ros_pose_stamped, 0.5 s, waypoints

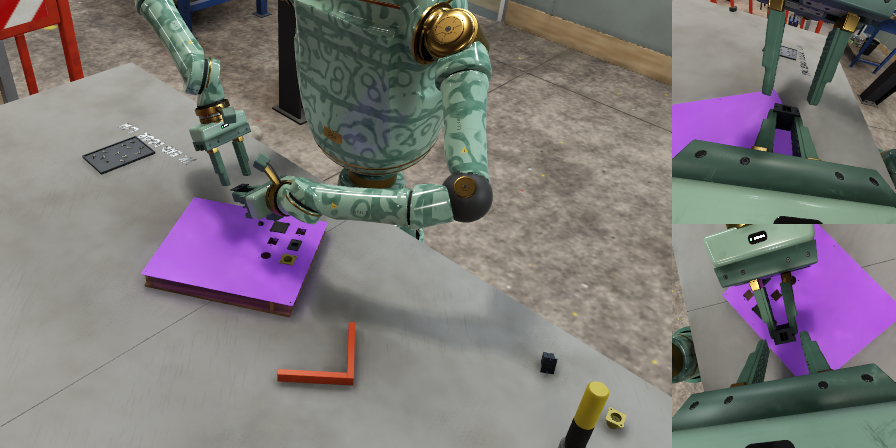R 425 -11 147, -1 42 -91, 100 0 0, 44. L 426 14 113, 0 -90 -43, -100 0 0, 21. Base. Camera 1137 946 972, -57 -53 -63, -71 71 4
right_pose: {position: {x: 0.4255, y: -0.0115, z: 0.1474}, orientation: {x: -0.690, y: -0.691, z: -0.152, w: 0.155}}
right_gripper: {position: 0.0441}
left_pose: {position: {x: 0.4256, y: 0.0140, z: 0.1125}, orientation: {x: 0.598, y: -0.597, z: 0.378, w: 0.380}}
left_gripper: {position: 0.0205}
base: {forward: 0.0000, left: 0.0000, turn_left: 0.000}

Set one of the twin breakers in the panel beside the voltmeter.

right_pose: {position: {x: 0.4256, y: -0.0032, z: 0.1320}, orientation: {x: -0.690, y: -0.691, z: -0.153, w: 0.155}}
left_pose: {position: {x: 0.4257, y: 0.0140, z: 0.1126}, orientation: {x: 0.598, y: -0.596, z: 0.378, w: 0.380}}
left_gripper: {position: 0.0000}
